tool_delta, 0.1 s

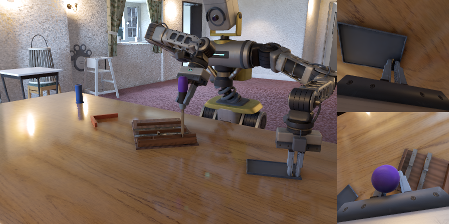R 50 222 983, -39 85 -35, -66 0 75, 29. L 357 376 748, 0 100 0, 96 0 -28, 10. Base. Camera 1151, 0 26 97, 100 0 0

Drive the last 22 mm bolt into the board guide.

R500500499500500500471 L500500502500500500501
